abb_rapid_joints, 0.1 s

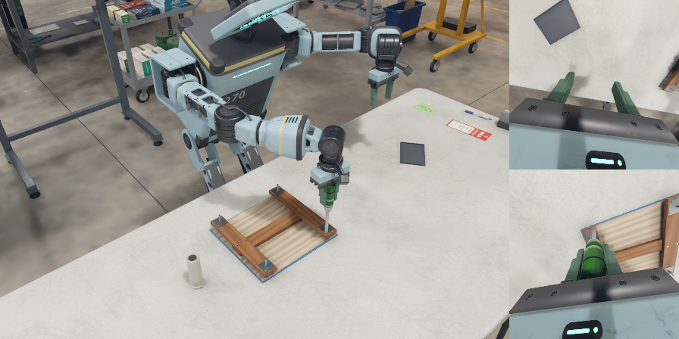R joints 113 6 -88 42 -93 90 -137, 659 -105 181, 0 -1 -100, -12 -99 0, 31. L joints 107 60 -64 106 92 -110 46, 471 340 282, 0 0 -100, 0 -100 0, 70. Torso joints 426. Base. Camera 1406 -919 1122, -65 47 -60, 61 79 -4
T_ROB_R: MoveAbsJ [112.7,6.4,-87.6,42.3,-93.2,90.2,-137.1], vmax, fine, tool0;
T_ROB_R: g_MoveTo 31.4;
T_ROB_L: MoveAbsJ [106.7,59.9,-63.9,106.3,91.7,-109.6,45.8], vmax, fine, tool0;
T_ROB_L: g_MoveTo 69.5;
Set_torso [425.6];
Set_base [0.0,0.0,0.0];

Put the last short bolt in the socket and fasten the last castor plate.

T_ROB_R: MoveAbsJ [112.2,6.5,-87.7,42.3,-93.3,89.7,-137.2], vmax, fine, tool0;
T_ROB_R: g_MoveTo 0.0;
T_ROB_L: MoveAbsJ [106.7,59.8,-63.9,106.1,91.6,-109.7,45.8], vmax, fine, tool0;
Set_base [0.1,0.0,0.0];
